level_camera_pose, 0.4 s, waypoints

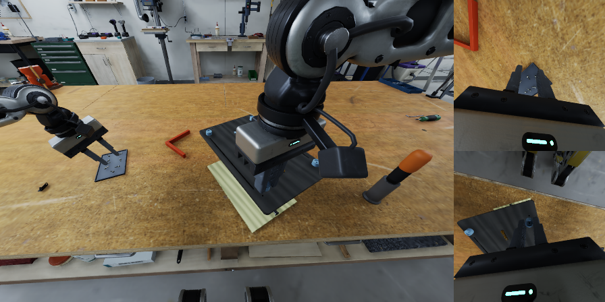R 71 222 163, 0 100 -1, -88 0 -48, 16. L -379 338 348, 20 97 16, -57 24 -79, 30. Base. Head -2 42. Camera 443, 0 67 74, 100 0 0
R518555291500600499412500452016 L405585337520597516443524421030 B500500500 E500500

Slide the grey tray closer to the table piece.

R518555291500600499412500452000 L391591340495599516409502459030
